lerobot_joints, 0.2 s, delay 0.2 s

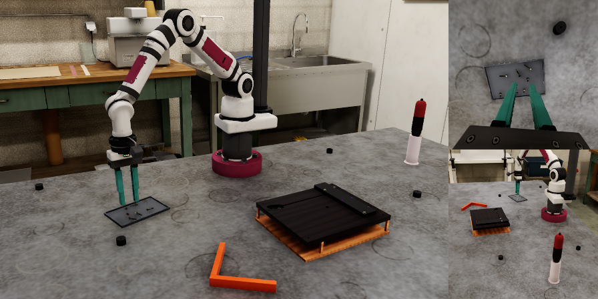R joints 67 44 96 -9 46 91, 179 -395 45, 3 1 -100, 14 -99 0, 26. Camera 1182 -538 537, -87 36 -34, 38 92 0
{"j1.pos": 66.7, "j2.pos": 44.2, "j3.pos": 96.1, "j4.pos": -8.9, "j5.pos": 46.0, "j6.pos": 91.0, "grip.pos": 33}

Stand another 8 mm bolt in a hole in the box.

{"j1.pos": 67.0, "j2.pos": 44.6, "j3.pos": 95.7, "j4.pos": -12.3, "j5.pos": 46.0, "j6.pos": 94.0, "grip.pos": 33}
